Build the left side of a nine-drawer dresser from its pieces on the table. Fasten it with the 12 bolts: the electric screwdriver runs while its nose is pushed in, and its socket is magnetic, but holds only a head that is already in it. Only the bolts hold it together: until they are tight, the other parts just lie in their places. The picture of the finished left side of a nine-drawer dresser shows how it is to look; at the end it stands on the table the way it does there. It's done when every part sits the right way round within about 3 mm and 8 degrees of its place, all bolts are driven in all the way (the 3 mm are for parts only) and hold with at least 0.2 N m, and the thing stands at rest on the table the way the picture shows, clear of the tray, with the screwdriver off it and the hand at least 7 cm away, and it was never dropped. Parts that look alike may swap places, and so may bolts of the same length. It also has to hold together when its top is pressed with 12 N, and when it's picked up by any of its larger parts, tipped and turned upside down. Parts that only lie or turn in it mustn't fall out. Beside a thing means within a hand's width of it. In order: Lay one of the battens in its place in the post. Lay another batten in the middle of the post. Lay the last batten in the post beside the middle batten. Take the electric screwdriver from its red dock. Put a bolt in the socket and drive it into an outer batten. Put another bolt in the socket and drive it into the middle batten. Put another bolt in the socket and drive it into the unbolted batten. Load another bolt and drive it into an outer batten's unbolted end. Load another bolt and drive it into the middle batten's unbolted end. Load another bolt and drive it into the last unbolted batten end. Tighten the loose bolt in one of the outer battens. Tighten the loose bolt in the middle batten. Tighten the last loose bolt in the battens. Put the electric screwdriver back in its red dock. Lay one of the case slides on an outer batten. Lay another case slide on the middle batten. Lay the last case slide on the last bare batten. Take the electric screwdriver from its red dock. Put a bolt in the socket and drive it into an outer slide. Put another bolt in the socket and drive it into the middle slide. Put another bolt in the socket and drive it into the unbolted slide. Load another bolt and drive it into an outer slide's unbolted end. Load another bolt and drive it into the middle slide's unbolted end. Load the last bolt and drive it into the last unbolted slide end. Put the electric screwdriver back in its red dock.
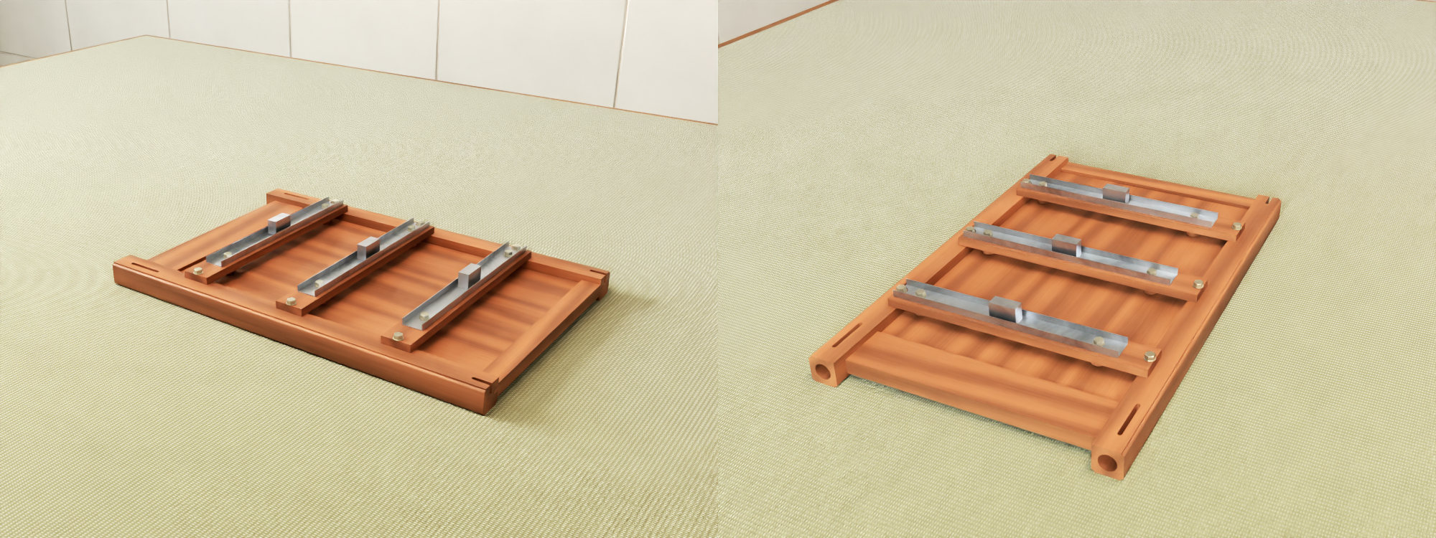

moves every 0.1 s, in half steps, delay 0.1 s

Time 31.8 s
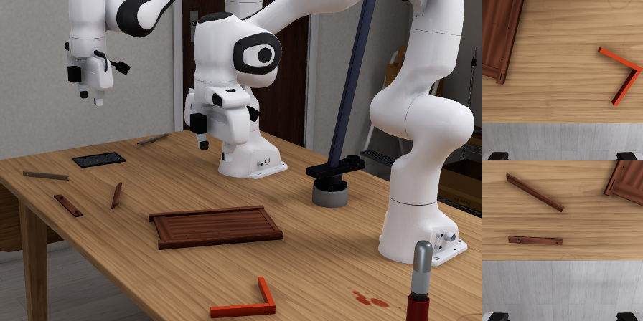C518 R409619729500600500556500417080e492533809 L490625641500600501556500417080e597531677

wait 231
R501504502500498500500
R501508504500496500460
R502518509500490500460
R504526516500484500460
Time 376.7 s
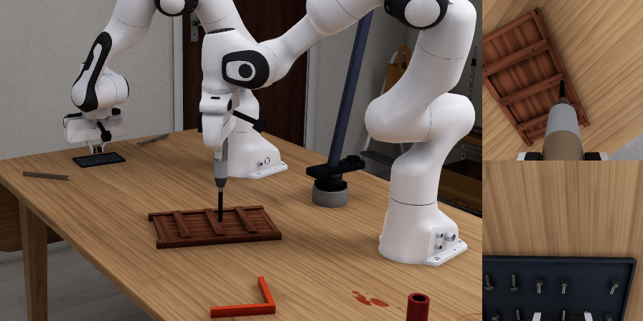C518 R390688839500600500414500449011e456552798 L493639684501600500481500402032e593537645

hold
hold
hold
hold
hold
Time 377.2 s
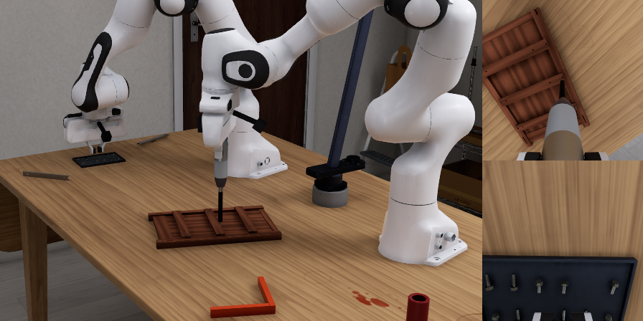C518 R390688839500600500414500449011e456552798 L493639684501600500481500402032e593537645

hold
hold
hold
hold
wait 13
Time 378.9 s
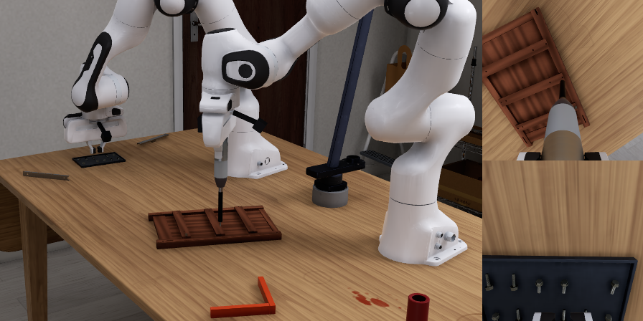C518 R390688839500600500414500449011e456552798 L493639684501600500481500402032e593537645

hold
hold
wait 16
R498502501 L500500500
R498508501500498500500 L500502500
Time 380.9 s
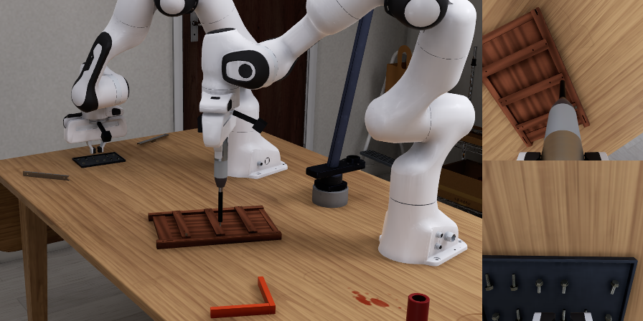C518 R390688839500600500414500449011e456552798 L493639684501600500481500402032e593537645

R498516501 L499506502
R498524501500498500500 L499510502
R499524502500498500500 L500512500
R500518500 L500512500
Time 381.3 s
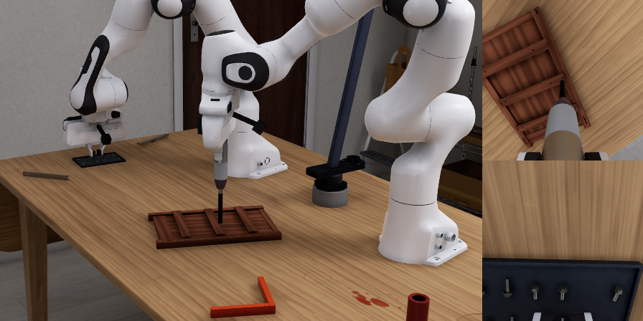C518 R390691839500600500414500448011e453555798 L493641684501600500481500402032e592537647

R500512500 L502510501
R500508500 L502508501
R498504499 L500504500
R498504499
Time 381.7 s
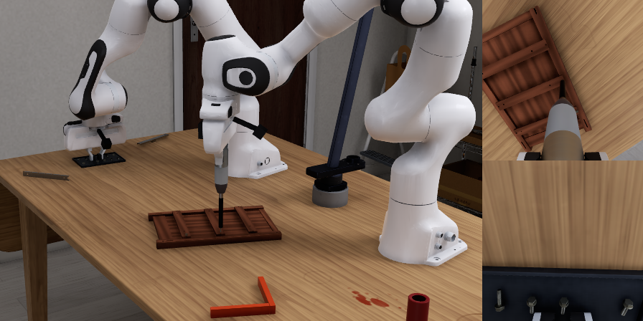C518 R390694839500600500415500448011e451557798 L493643684501600500481500402032e591536648

L500500500
R500502500
R500502500
hold
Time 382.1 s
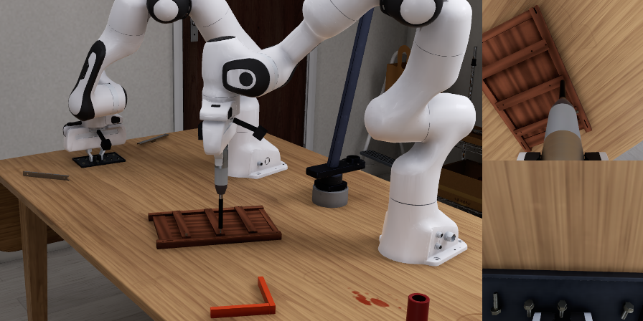C518 R389694839500600500415500448011e451557798 L493644684501600500481500402032e591536648

R500502500
R499502502
R499504502
R500502500
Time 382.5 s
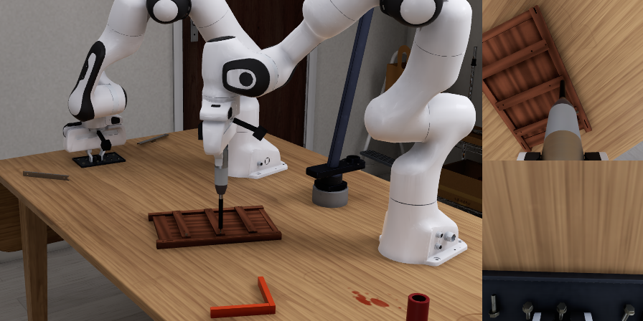C518 R389695839500600500415500448011e451557798 L493644684501600500481500402032e591536648

hold
hold
R500502500500500500489
hold
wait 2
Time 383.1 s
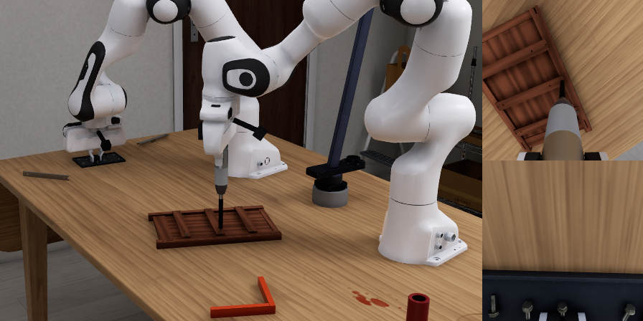C518 R389695839500600500415500448002e451557798 L493644684501600500481500402032e591536648

hold
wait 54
L501500498
L501502498
hold
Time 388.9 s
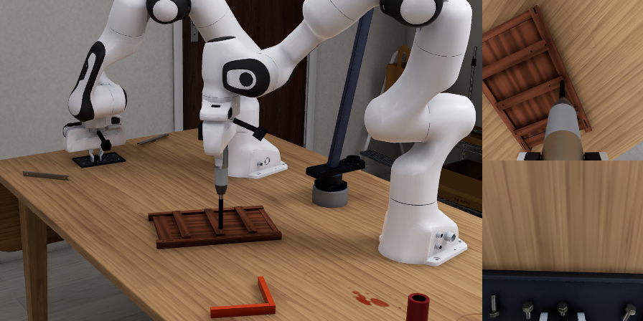C518 R389695839500600500415500448002e451557798 L493644684501600500481500402032e591536648

L500502500
L500500500
hold
hold
hold
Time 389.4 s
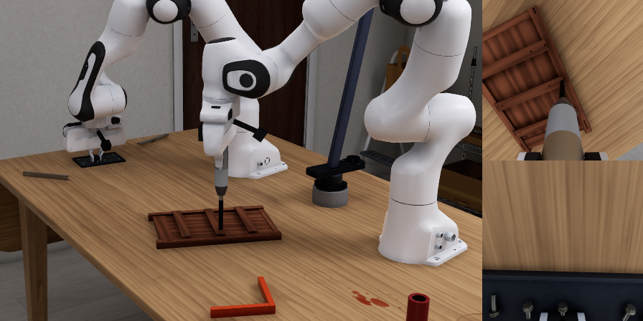C518 R389695839500600500415500448002e451557798 L493644684501600500481500402032e590536648

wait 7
L499498502
L498498501
L498498501
hold
L500500500
L500502500
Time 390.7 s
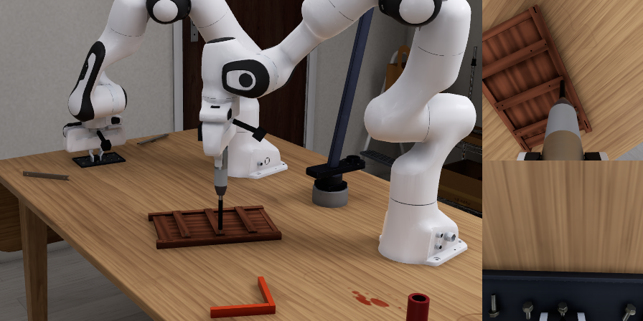C518 R389695839500600500415500448002e451557798 L493644684501600500481500402032e590536648

L500502500
L500502500
L500502500
L500502500
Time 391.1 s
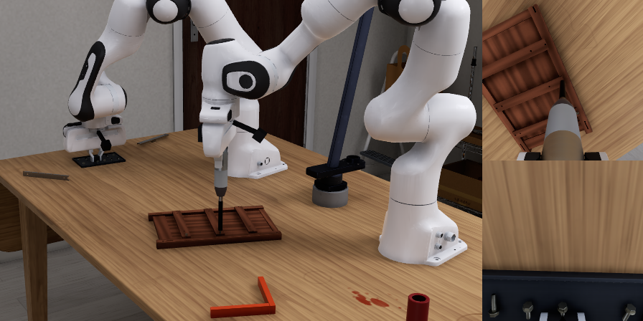C518 R389695839500600500415500448002e451557798 L493645684501600500481500402032e590536649

hold
L500500500
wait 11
L500500500
L500502500
L502504501
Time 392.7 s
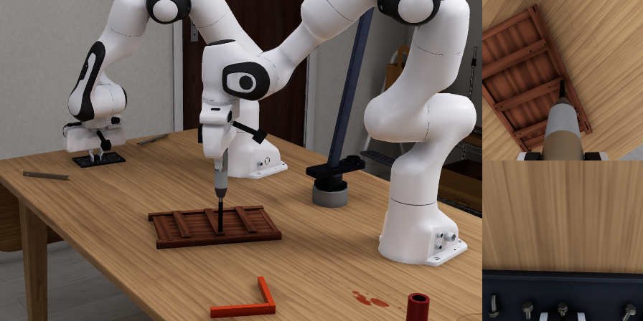C518 R389695839500600500415500448002e451557798 L493646684501600500481500402032e589536649

L502504501
L504506499
L504508499
hold
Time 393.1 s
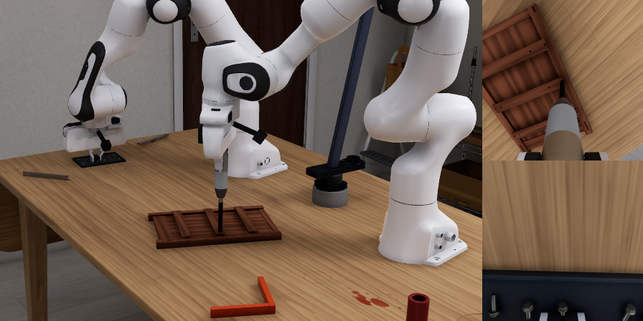C518 R389695839500600500415500448002e451557798 L493646684501600500481500402032e590536649

L502506499
L502506499
hold
hold
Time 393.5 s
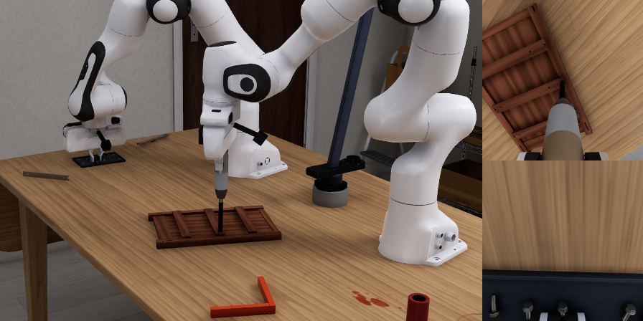C518 R389695839500600500415500448002e451557798 L493647684501600500481500402032e589536649

hold
L504506501
hold
hold
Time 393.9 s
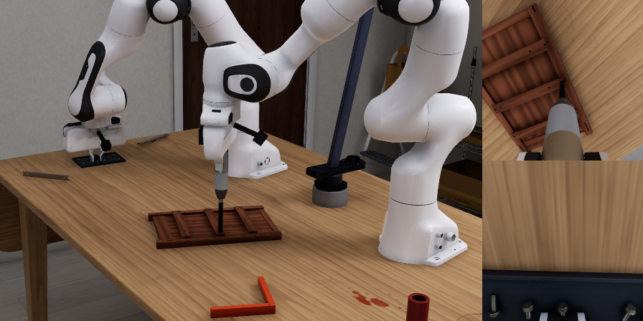C518 R389695839500600500415500448002e451557798 L493647684500600500481500402032e589536649

hold
hold
hold
hold
